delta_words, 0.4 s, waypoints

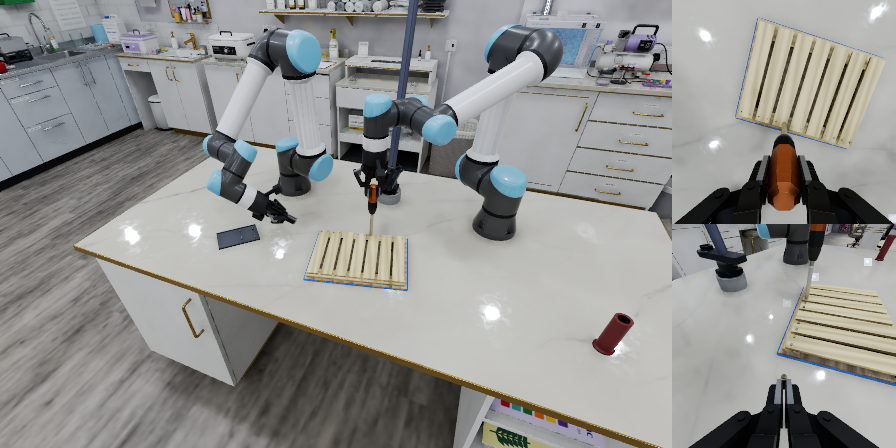R -185 722 997, 78 62 10, 13 0 -99, 2. L 106 593 967, 0 100 -1, -99 0 -12, 29. Camera 805, -2 60 80, 100 3 0

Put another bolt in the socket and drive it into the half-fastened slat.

R right 0 close 2 L left 3 up 16 tipaway 0 close 19
